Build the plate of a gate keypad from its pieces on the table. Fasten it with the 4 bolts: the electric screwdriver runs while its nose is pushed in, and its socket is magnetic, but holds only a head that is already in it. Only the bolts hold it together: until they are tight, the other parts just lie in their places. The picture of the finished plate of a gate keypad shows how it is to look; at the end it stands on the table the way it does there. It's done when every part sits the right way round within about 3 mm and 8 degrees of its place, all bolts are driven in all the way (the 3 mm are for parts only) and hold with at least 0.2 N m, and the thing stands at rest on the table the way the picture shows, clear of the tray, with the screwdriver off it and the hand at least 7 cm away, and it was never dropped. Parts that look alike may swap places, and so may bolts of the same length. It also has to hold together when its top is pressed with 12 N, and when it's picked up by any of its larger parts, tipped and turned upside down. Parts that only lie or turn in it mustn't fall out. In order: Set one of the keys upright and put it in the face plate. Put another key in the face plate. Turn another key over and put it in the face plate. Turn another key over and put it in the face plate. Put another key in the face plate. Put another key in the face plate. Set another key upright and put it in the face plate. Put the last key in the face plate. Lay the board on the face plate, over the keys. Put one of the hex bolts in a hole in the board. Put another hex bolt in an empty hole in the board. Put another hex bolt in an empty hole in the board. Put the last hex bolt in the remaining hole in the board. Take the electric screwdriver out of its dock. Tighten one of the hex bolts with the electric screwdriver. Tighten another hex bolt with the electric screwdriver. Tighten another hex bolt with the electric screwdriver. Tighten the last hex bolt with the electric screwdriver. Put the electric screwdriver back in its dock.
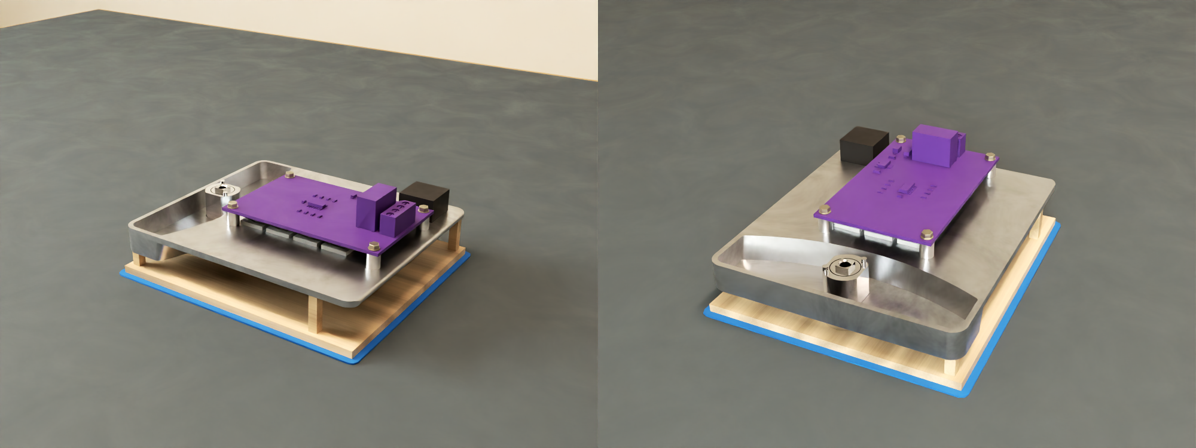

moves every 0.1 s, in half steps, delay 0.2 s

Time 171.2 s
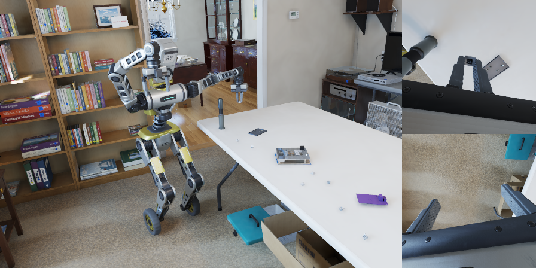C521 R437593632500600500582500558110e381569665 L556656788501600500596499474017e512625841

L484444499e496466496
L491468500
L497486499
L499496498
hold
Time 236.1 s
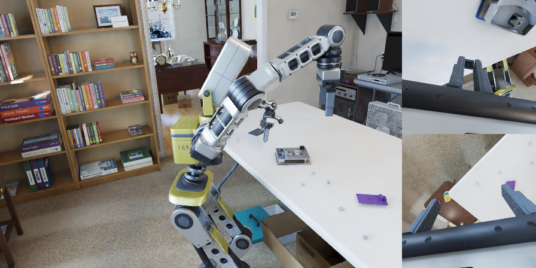C521 R589579479501600500519500598110e527558467 L582688673476583449503449414017e531614682

L539498458488558454500
L541496457491560455500
L544496458494560456500
L546494457492560457500
L543496456494560456500
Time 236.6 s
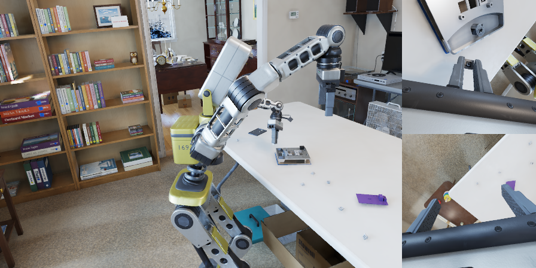C521 R589579479501600500519500598110e527558467 L593687662485586451437453438017e534617682

L540498455496560455500
L539500458497558459500
L537502462497552463500
L529508472497540472500
L518516482500528482500
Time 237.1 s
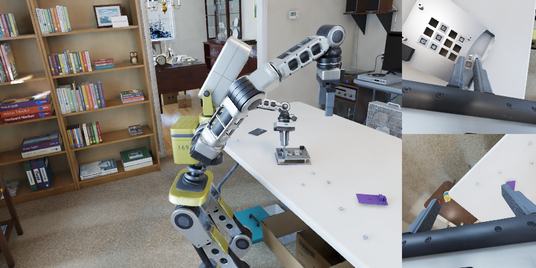C521 R589579479501600500519500598110e527558467 L605687650493588453402486488017e538623680

L509516491500514491500
L503514496500504496500
L500508500
hold
hold
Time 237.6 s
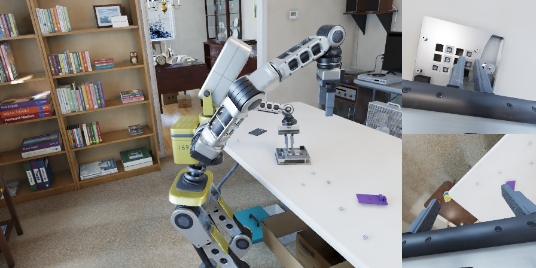C521 R589579479501600500519500598110e527558467 L609690645496589454401501511017e541627678

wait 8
L500502500
L500508500
L500516500
L500520500
L500520500
